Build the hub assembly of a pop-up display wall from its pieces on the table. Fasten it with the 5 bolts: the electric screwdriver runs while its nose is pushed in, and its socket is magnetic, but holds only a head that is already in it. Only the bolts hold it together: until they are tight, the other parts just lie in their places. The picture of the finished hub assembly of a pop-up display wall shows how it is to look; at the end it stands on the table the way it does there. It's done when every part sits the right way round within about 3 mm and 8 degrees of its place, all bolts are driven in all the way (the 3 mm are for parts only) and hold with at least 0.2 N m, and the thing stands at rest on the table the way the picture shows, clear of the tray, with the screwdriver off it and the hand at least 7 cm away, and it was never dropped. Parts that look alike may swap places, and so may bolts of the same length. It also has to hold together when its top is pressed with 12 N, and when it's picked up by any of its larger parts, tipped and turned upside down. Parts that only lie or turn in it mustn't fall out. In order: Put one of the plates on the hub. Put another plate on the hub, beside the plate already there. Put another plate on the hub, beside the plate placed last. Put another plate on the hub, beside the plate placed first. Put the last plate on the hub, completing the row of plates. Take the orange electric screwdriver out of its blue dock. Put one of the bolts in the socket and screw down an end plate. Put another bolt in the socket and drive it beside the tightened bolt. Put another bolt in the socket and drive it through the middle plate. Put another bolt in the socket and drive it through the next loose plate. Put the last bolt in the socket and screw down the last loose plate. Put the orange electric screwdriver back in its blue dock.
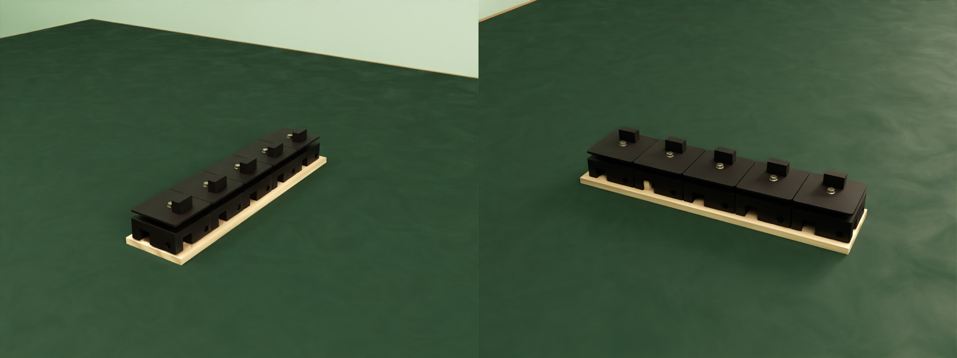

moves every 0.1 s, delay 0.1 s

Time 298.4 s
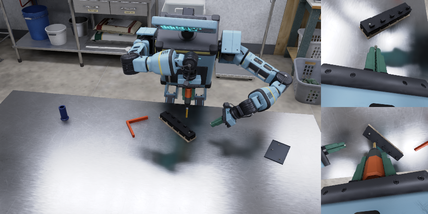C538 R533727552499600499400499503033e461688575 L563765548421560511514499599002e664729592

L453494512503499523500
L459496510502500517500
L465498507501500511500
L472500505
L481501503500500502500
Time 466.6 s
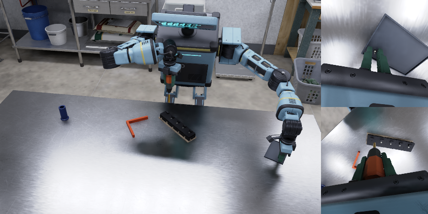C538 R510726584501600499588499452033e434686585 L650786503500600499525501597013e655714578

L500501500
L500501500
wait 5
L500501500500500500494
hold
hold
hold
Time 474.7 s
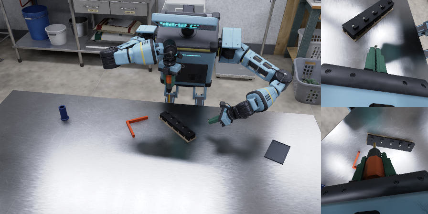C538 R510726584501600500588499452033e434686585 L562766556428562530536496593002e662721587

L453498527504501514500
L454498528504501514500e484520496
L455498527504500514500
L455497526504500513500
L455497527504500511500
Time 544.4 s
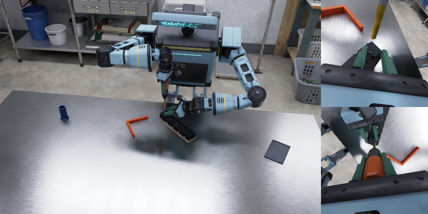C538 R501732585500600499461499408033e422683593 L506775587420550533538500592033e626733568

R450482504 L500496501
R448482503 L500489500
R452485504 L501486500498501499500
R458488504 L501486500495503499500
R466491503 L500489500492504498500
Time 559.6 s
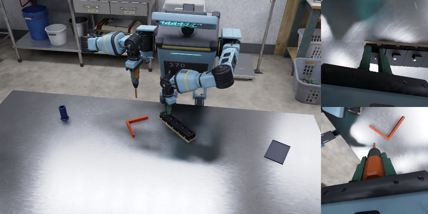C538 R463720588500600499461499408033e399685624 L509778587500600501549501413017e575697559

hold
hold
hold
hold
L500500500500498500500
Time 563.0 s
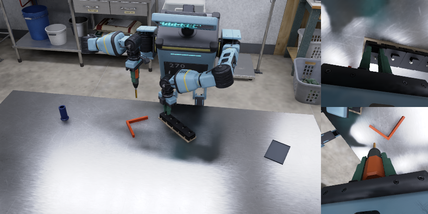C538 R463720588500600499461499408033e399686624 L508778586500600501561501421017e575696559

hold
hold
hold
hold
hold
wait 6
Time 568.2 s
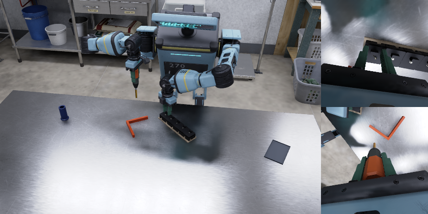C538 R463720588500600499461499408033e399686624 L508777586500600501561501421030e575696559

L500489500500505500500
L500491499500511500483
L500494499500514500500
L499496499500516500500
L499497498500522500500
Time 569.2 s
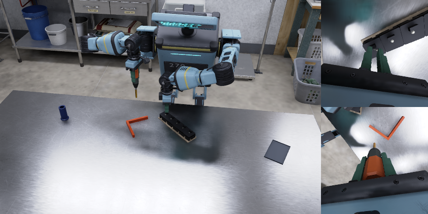C538 R463720588500600499461499408033e399685624 L506772584500600501485501401013e576693559

L499500496500537500500
L499500496500536500500e499499500
L498501497500536500500
L498501496499536500500
L498500496499536500500
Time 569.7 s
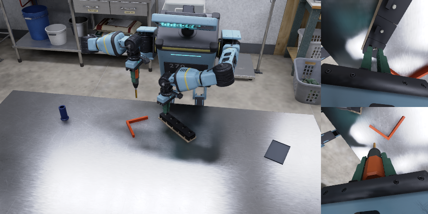C538 R463720588500600499461499408033e399686624 L506772582501600501430501429013e576694558

L499500496500536500500e500499500
L500501497500533500500
L500501498500529500500
L500501499500523500500
L499502498500518500500
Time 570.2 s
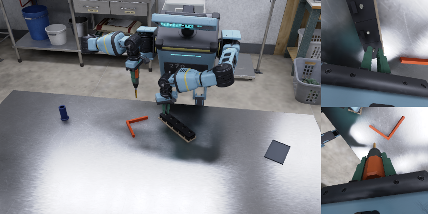C538 R463720588500600499461499408033e399686624 L505773581501600500401501485013e576695558

L499503499500513500500e499499501
L500503499500508500500
hold
hold
hold
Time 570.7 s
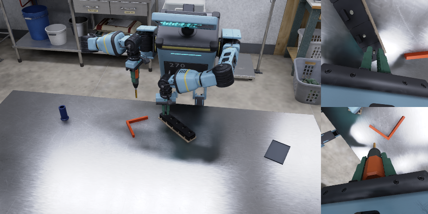C538 R463720588500600499461499408033e399685624 L505774580501600500400501498013e575695559

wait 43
L500500501500501500500
L499501501500502500500
L499502501500502500500
L500502500500502500500
L500502500
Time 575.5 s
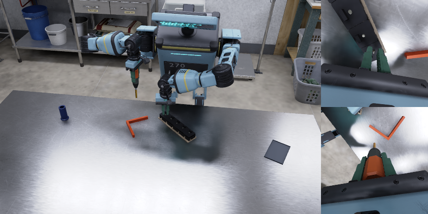C538 R463720588500600499461499408033e399685624 L505774581501600500400501501013e575695559

L500503500500501501500
L500503500500502501500
L500503500
L500503500
L500503500
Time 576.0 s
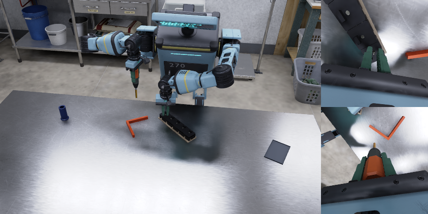C538 R463720588500600499461499408033e399685624 L505776581500600500400500503013e575696559

L500504500500501500500
L501504500
L501503500
L500502500
hold
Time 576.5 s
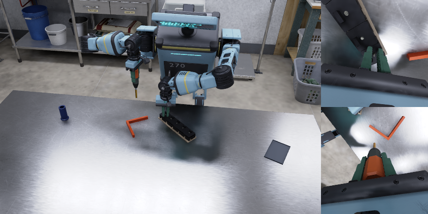C538 R463720588500600499461499408033e399685624 L505778581500600500400500504013e575698559

hold
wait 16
L500500500500500500497
L500500500500500500497
L500500500500500500497
hold
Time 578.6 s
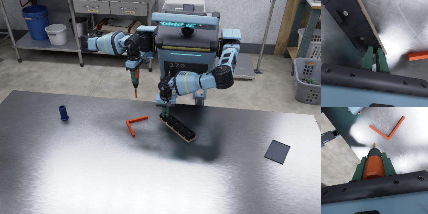C538 R463720588500600499461499408033e399685624 L505778581500600500400500504010e575698559

hold
hold
L500500500500500500497
hold
L500499501
L500496501
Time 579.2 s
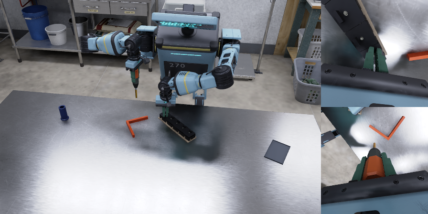C538 R463720588500600499461499408033e399685624 L505778581500600500400500504006e575698559

L500493501500500500506
L501491500
L501490500
L500492500
L500495501
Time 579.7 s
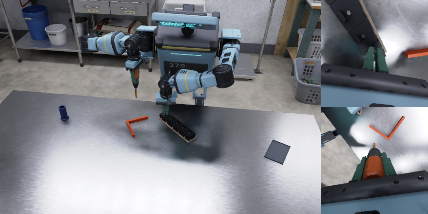C538 R463720588500600499461499408033e399685624 L505774581500600500400500504006e576696558

L500497501
L500499500
hold
hold
hold
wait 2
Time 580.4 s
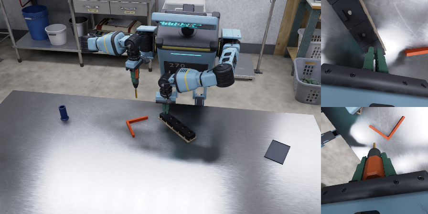C538 R463720588500600499461499408033e399685624 L505773581500600500400500504006e576695558

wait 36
R502499500500499500500 L500498500
R505500500500495500500 L501493499500499500500
R512501499500490500500 L507490496500495500500
R521502498500482500500 L521492491500486500500e521489495
R530502496500474500500 L535494485500477500500
R535504496500468500500 L546497481500471500500
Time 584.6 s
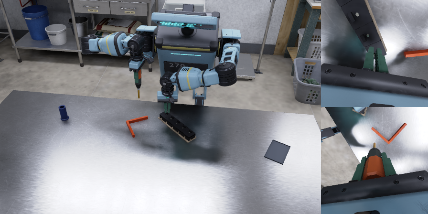C538 R470722587500600499481499402033e403685616 L511769578500600500401500490006e585691557

R537506496500465500500e523498465 L550499479500468499500
R539505497501464500500 L549500479500467499500
R539504498500464500500 L547500481500468500500
R538504498500465500500 L549500483501468500500
R537502497500466499500e531500471 L550498482500467499500e552496509
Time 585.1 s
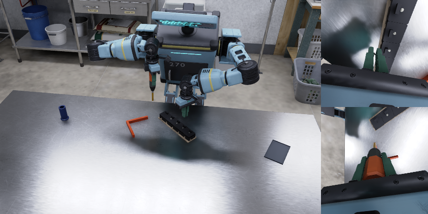C538 R489724585500600500540500409033e415685600 L534769568500600500420500440006e607689556

R534502498500469499500 L551500482500467499500
R530502499500474500500 L550501482500468500500
R524502499500479500500 L549501482500468500500e547499518
R518502499500484500500e516501489 L549500481500468499500
R510501500500489500500 L550498481501468499500e543501524
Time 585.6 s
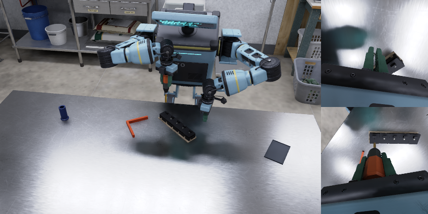C538 R506726584500600500582500442033e431687586 L562769558499600500471500404006e635688564

R506499500500494499500 L550497479500467500500
L552503482500467500500
R501497500499499500500 L550499481499468500500
L549501483500468499500e528502526
R500499500 L548501483500468499500
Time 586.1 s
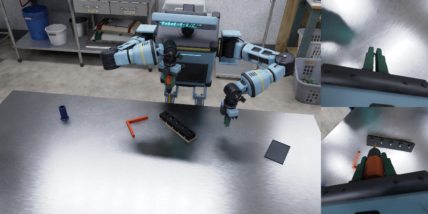C538 R510727584501600500588499452033e434687584 L593768547499600500538501407006e660691581

L548500480500468500500
L548500479500467500500
L548500478500467500500e513502517
L549500478500468499500
L551500480500468499500
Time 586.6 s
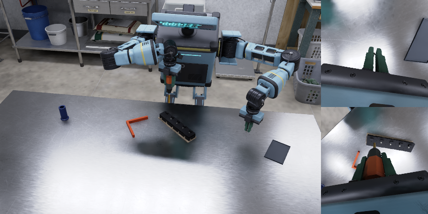C538 R510727584501600500588499452033e434687584 L617768537499600500581501442006e668692591

L553503482500468500500
L552506482500468500500
L548510483500469499500e502502503
L540515484500473499500
L531520486499479499500
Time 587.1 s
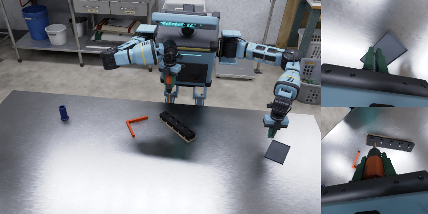C538 R510727584501600500588499452033e434687584 L645771527499600501600501499006e671695596

L519523491499487500500
L508521496499494500500
L502516499
L500510501
L500504501
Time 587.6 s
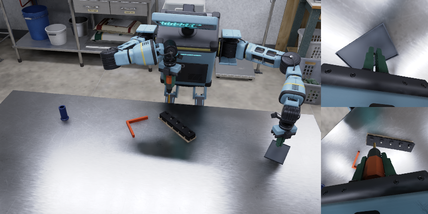C538 R510727584501600500588499452033e434687584 L654782523500600500598501521006e670698593

hold
hold
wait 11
L500501500
L501503500
L501504500501499500500
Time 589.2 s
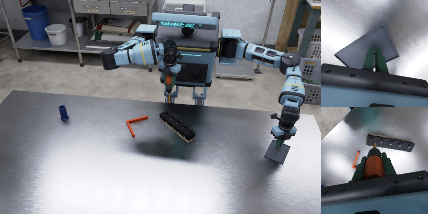C538 R510727584501600500588499452033e434687584 L654783523500600500598500521006e670698593

L500504500
L500504500500500500500
hold
L501502500
L500502500
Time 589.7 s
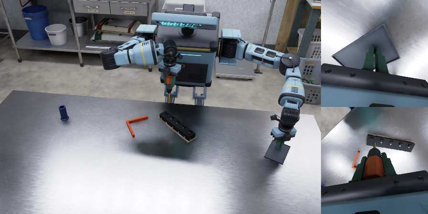C538 R510727584501600500588499452033e434687584 L654785523500600500598500521006e669699592

L500502500
L500500500
hold
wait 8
L500500500500500500514
L500500500500500500507
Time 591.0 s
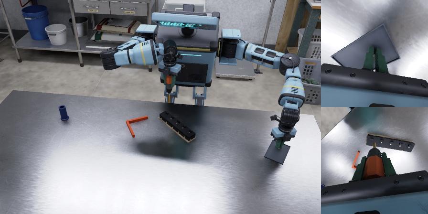C538 R510727584501600500588499452033e434687584 L654785523500600500598500521006e669699592

hold
L500496500
L500492499
L501491494
L503494488
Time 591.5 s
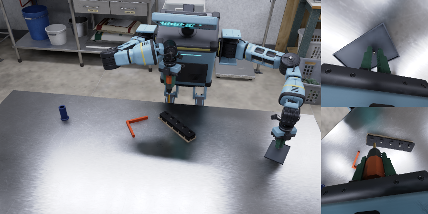C538 R510727584501600500588499452033e434687584 L654783523500600500598500521013e669699592

L503497488
L501499492
L501499496
hold
hold
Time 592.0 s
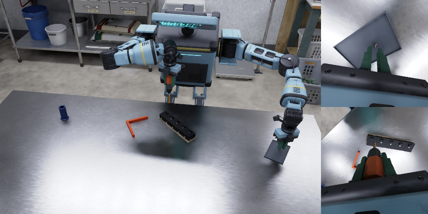C538 R510727584501600500588499452033e434687584 L656782518500600500598500521013e667699589

hold
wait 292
L500501500500497500500
L501503500500491500500
L502504500500488500500
L502505501499489500500
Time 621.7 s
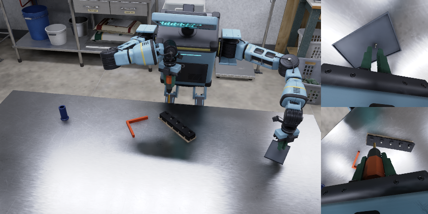C538 R510727584501600500588499452033e434687584 L656782518500600500596500530013e667699589

L501505501499491500500
L501505501500494500500
L501505500
L500504500500499500500
L500503500
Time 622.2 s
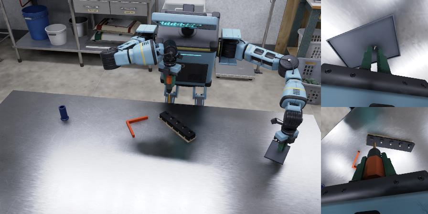C538 R510727584501600500588499452033e434687584 L656785518500600500591500541013e667700589

L500502500
L500502500
hold
L500500500
hold
hold
hold
hold
hold
hold
L499501500
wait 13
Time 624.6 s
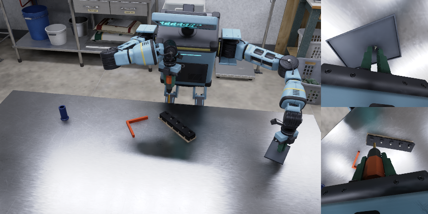C538 R510727584501600500588499452033e434687584 L656786518500600500591500541013e667700589

hold
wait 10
L500501500500500500487
hold
hold
hold
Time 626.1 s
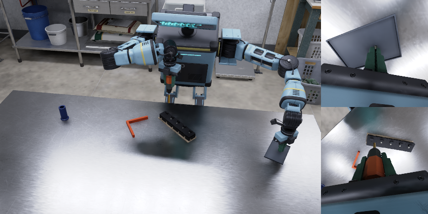C538 R510727584501600500588499452033e434687584 L656786518500600500591500541002e667700588

hold
L500496500
L499490500
L496478502500499500500
L492469504500497500500
L480467510500493501500
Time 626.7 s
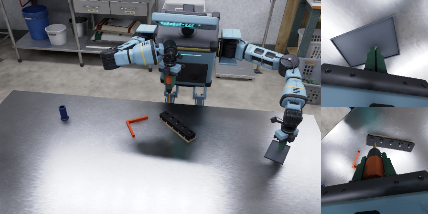C538 R510727584501600500588499452033e434687584 L655779519500600499591500542002e669698591

L466471517501489501500
L458481522501487501500
L454490523501485502500e501494502
L452496521502485502500
L451499519502485502500
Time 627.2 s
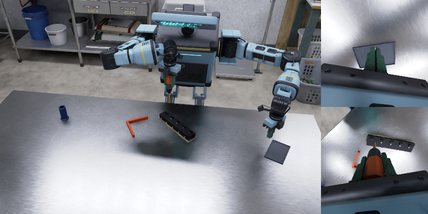C538 R510727584501600500588499452033e434687585 L637768528498600500581501559002e671695595

L452501519502485502500
L453498519501485502500e492496489
Re500502499 L452499521502485503500
L451501522503486505500e490498486
L452501524504488507500
